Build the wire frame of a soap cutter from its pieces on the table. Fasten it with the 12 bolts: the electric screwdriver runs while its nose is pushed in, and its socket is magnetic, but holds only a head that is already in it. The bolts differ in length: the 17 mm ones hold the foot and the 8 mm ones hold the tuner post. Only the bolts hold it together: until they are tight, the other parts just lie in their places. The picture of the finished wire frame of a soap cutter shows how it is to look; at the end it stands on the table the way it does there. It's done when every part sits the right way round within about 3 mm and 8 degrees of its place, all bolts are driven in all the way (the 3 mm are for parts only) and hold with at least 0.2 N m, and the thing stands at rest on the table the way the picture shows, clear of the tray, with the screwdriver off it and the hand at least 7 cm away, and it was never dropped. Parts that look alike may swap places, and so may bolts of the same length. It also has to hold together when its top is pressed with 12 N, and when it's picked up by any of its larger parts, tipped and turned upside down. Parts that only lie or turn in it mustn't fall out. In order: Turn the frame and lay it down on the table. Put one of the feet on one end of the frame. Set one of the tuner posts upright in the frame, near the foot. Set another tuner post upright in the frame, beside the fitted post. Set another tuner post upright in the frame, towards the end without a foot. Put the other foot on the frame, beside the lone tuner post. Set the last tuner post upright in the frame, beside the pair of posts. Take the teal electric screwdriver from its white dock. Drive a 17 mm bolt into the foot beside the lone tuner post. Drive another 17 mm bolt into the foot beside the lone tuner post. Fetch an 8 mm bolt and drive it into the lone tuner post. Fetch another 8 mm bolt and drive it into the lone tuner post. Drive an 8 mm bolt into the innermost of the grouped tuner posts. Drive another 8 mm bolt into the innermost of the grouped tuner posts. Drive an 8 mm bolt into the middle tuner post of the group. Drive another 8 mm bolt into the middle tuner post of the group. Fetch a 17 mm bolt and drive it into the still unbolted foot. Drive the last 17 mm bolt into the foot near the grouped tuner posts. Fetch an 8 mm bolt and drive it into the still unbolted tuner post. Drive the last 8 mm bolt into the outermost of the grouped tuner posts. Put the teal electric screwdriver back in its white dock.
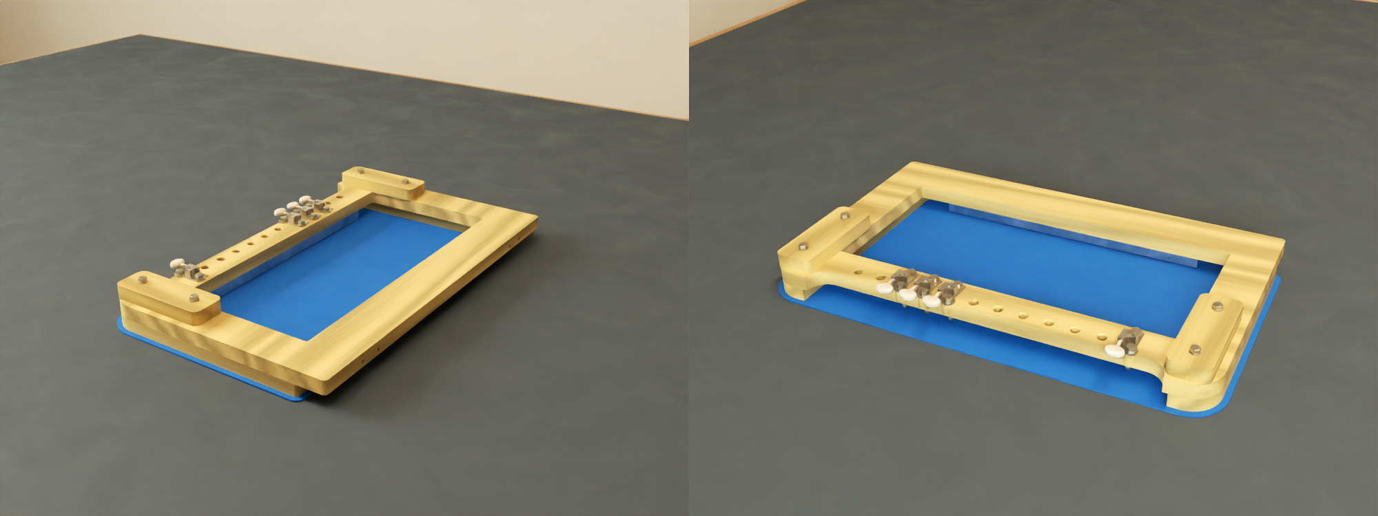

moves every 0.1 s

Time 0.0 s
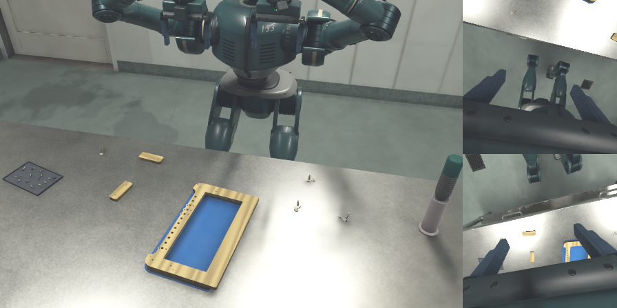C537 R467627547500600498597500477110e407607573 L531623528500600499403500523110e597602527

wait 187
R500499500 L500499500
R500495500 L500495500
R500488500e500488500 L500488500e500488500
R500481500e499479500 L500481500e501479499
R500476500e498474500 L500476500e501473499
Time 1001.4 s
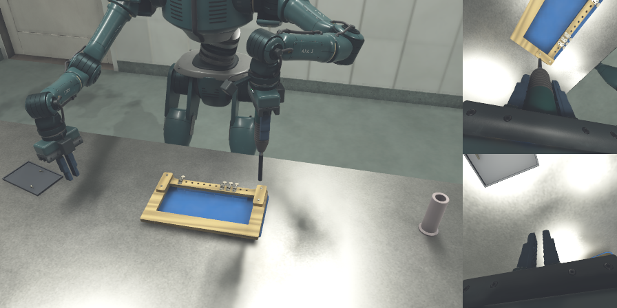C537 R390693477518598488557500582011e386651558 L518646461500600501482499598036e571611510

R451501504509534504500
R451500504508534505500
R454500504507533505500
R457499504506531505500
R463504503504526505500
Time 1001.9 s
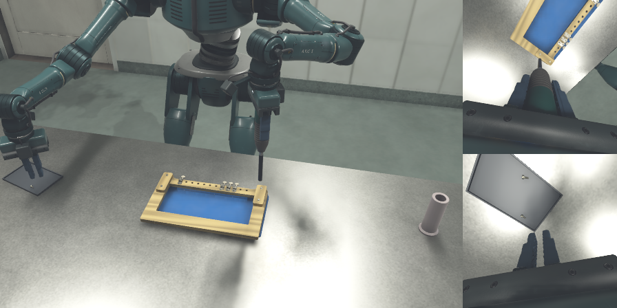C537 R362693480504600496596497528011e381643554 L518646461500600501482499598036e571611510

R474516503503518504500
R485525502502511502500
R493523500501505501500
R498516499
R500507500499500501500
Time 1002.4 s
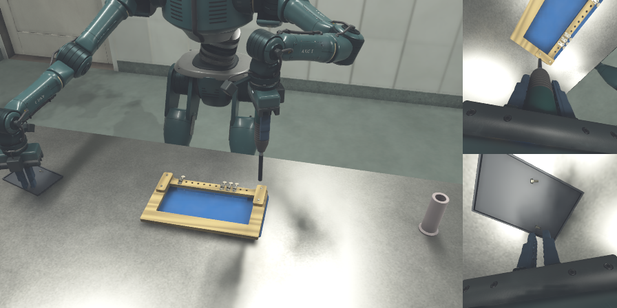C537 R356703481501600499599499514011e383640550 L518646461500600501482499598036e571611510

hold
hold
hold
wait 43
R499500502
R498501506
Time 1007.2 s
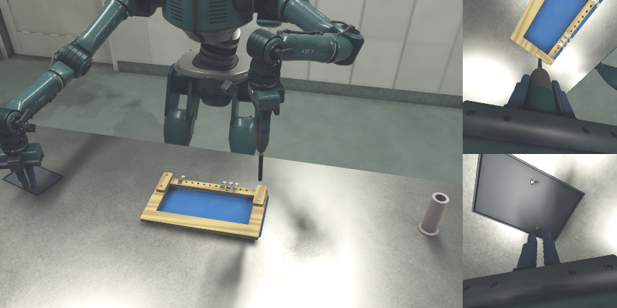C537 R356703481500600498599500514011e382641551 L518646461500600501482499598036e571611510

R498503509500499500500
R498503510
R499504508
R499504504
R500505501
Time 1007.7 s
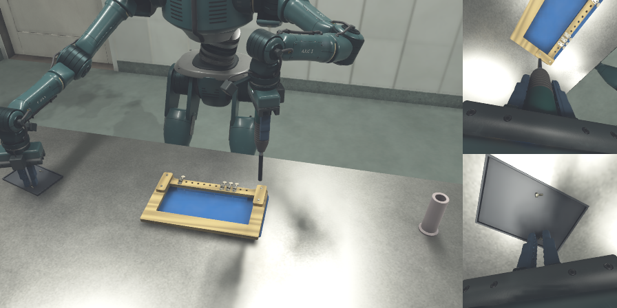C537 R355705485500600498599500514011e380644556 L518646461500600501482499598036e571611510

R500504500
R501503500
hold
R500501500
R500500500500500500496
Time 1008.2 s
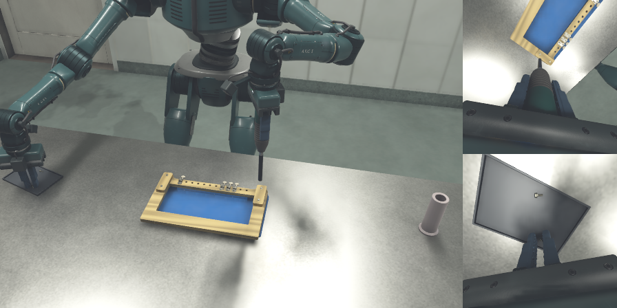C537 R355707485500600498599500514011e380644556 L518646461500600501482499598036e571611510

hold
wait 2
R499500500
R499500500500500500497
R500500500
R502499502
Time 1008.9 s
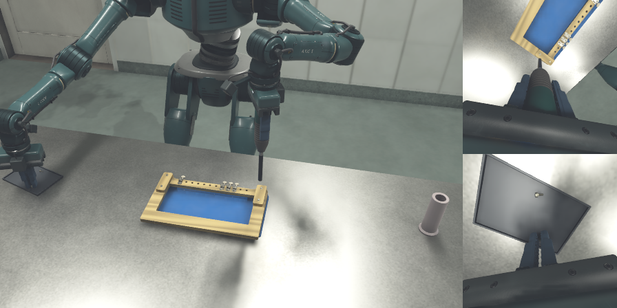C537 R355707485500600498599500514006e380644555 L518646461500600501482499598036e571611510

R504499504500500500508
R504499506
R505500506
R505501505
R504502504
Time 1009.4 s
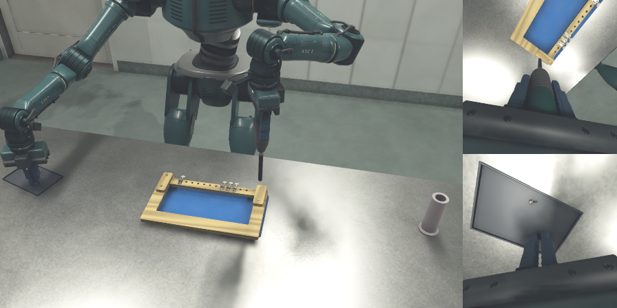C537 R358706487500600498599500515006e379647559 L518646461500600501482499598036e571611510

hold
R500500501500500500514
R500500500500500500505
hold
R500500500
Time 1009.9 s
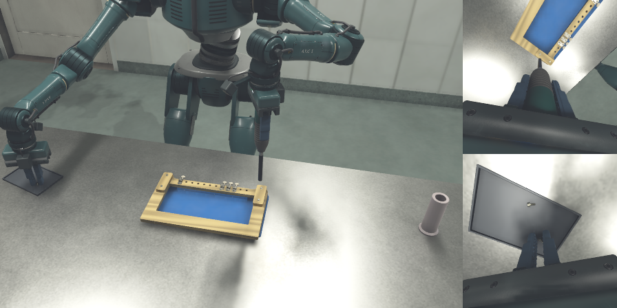C537 R358707488500600498599500514011e379648560 L518646461500600501482499598036e571611510

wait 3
R500496500500499500503
R500491499500498500500
R501491496500493500500
R502496494500487500495
R503498492500484500500
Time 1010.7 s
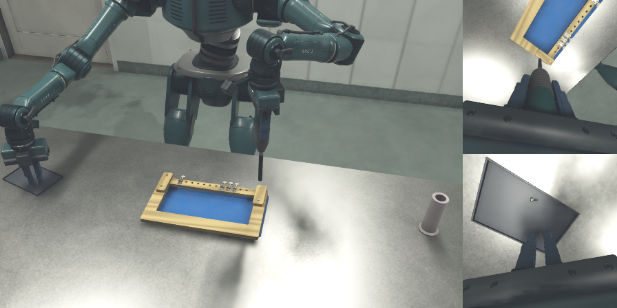C537 R359704486500600498597500525011e379646559 L518646461500600501482499598036e571611510

R503499492500483500500
R503499493500487500500
R502499496500492500500
R501499498500496500500
hold
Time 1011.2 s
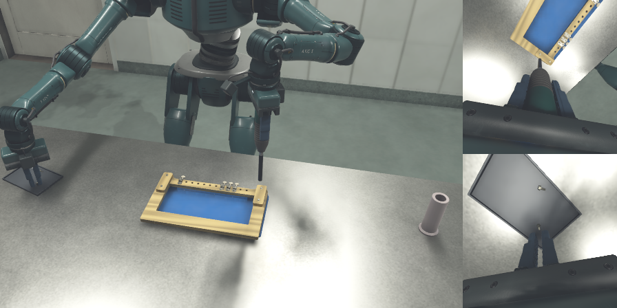C537 R360703483501600499590500544009e380644555 L518646461500600501482499598036e570611510

hold
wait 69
R500501500500501500500
R500503500500503500500
R500504500500505500500
R500505500500505500500
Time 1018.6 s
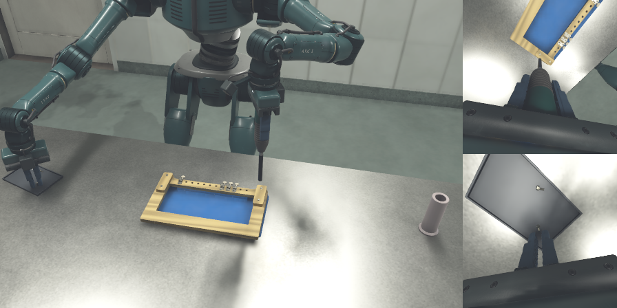C537 R360704483501600499591500541009e380644555 L518646461500600501482499598036e571611510

R500505500
R500504500
R500503500
hold
hold
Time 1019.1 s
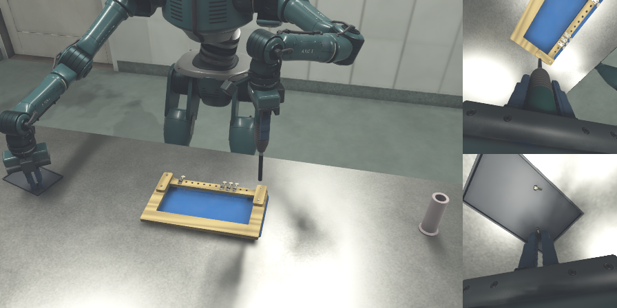C537 R360706483501600499592500539009e381644555 L518646461500600501482499598036e571611510

R500500501500500500503
R500500501500500500503
R500500500500500500503
R500499500500500500495
hold
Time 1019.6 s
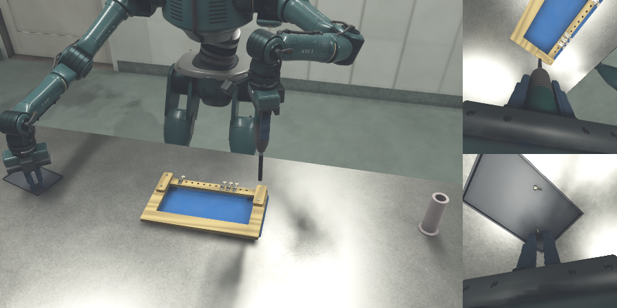C537 R360706483500600499592500539012e381644555 L518646461500600501482499598036e570611510

hold
hold
hold
hold
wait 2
R499500501
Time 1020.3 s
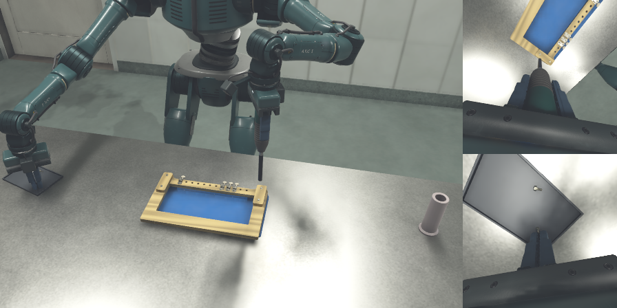C537 R360706483500600499592500539004e381644555 L518646461500600501482499598036e571611510

R499500502
R499501502
R499502502
R500502501
hold
R500501500500500500495
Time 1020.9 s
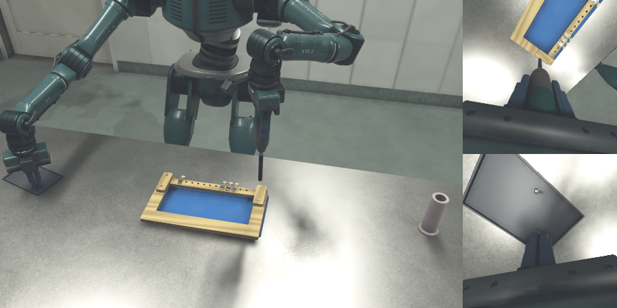C537 R359707484500600499592500539003e381645556 L518646461500600501482499598036e571611510

hold
hold
L499499500
hold
hold
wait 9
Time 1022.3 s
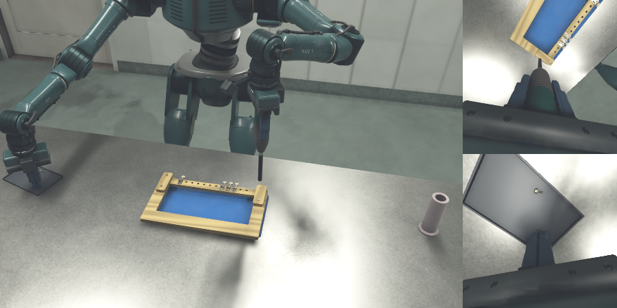C537 R360707484501600499592500539002e381645556 L518646461500600501482499598036e570611510

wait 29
R500500500
R500494500
R501486500
R505476500499496499500
R511471500498491497500
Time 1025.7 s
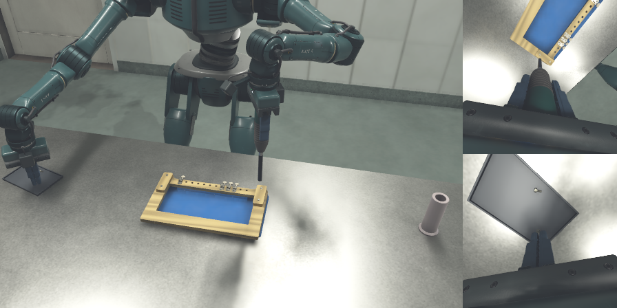C537 R360701484501600498591500541002e379645557 L518646461500600501482499598036e570611510

R520480499496483495500
R530492499494476493500e502511509
R537499499492471493500
R542499498490468493500
R544499498489466493500
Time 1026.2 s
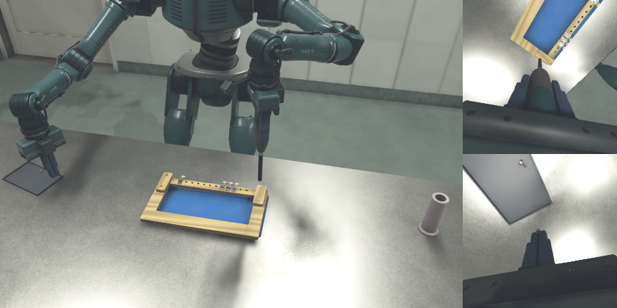C537 R377696483515598489564499577002e379650563 L517646461500600501482499598036e570611510

R544499497487465494500
R543499497486466495500
R543499498484467496500
R543499498483468496500
R542498498482468497500
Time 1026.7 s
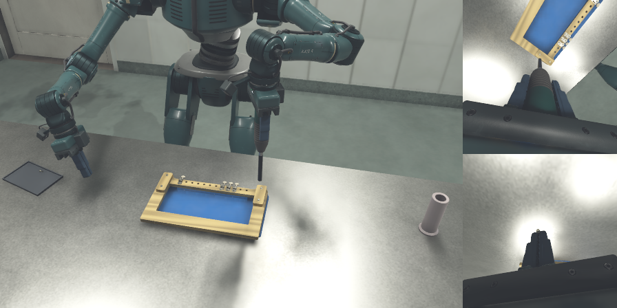C537 R399695481532593479512518598002e380655568 L517646461500600501482499598036e570611510

R542497498481469498500
R543497498480470499500
R544497498478470500500
R544497499477471501500e510512507
R543498498476472501500
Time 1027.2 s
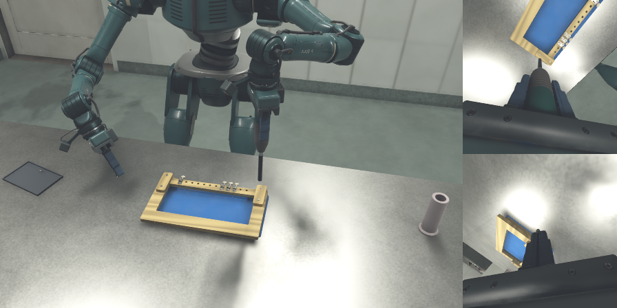C537 R425693480550581468456555571002e384660572 L518646461500600501482499598036e570611510

R542497498475473502500
R542497498474474503500
R542497499473475503500
R543497499472476504500 L499499501500497500500
R542497499471478505500 L497499503500494500500e502495500
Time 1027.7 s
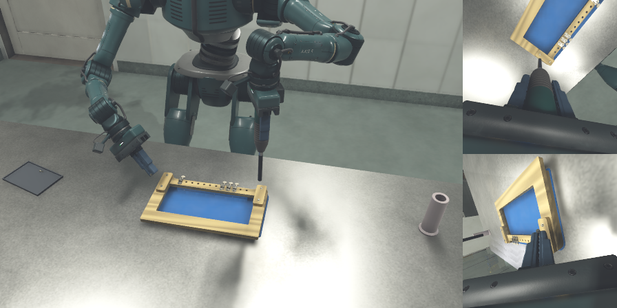C537 R449691479563566460431572510002e389665574 L517646461500600501480499598036e570611510

R542497498471479505500e515508502 L494499505500490500500e502492500
R543497499470480506500 L491498507500484500500
R542496498468481507500 L488499510500478500500
R542498499468482507500 L485501512500473500500e497498498
R541496498468484507500 L482499513500469500500e497491498
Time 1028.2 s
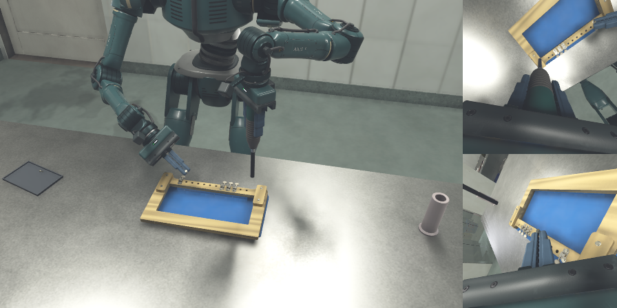C537 R472689480574548452432551447002e397668573 L512646465500600501449499586036e570609509

R541496499467486507500 L481498514500467500500
R538497499469488507500 L482498513500468501500
R535499499473490507500 L485500512500471500500
R534497493478493506500 L487498509500477500500
R534498488485496504500 L490499507500482500500
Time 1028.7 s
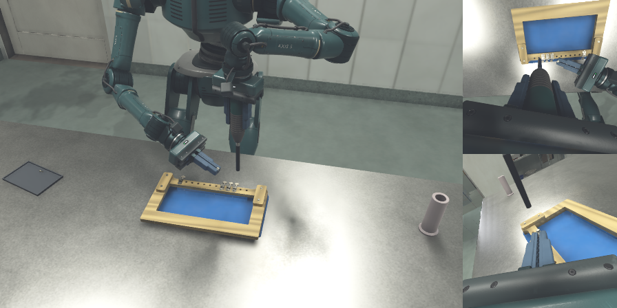C537 R493688479579530447443506418002e407669570 L503646472500600500412500547036e566609508

R528498487493498502500 L494502505500489500500
R519499490498499501500 L497504503500495500500
R508500494 L499503501
hold
R500499500
